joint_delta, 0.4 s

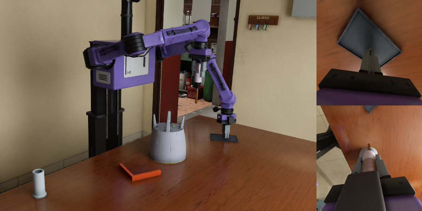R joints 107 8 94 73 60 126 112, 499 35 377, 0 0 -100, 100 2 0, 36. L joints 109 -2 -4 76 22 -35 -30, 575 247 24, 6 -4 -100, 48 88 0, 3. Torso joints 773. Base. Camera 1288 -1297 619, -59 77 -26, 79 62 4

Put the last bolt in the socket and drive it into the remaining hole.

R501500500500501501499489 L492500501497499505499503
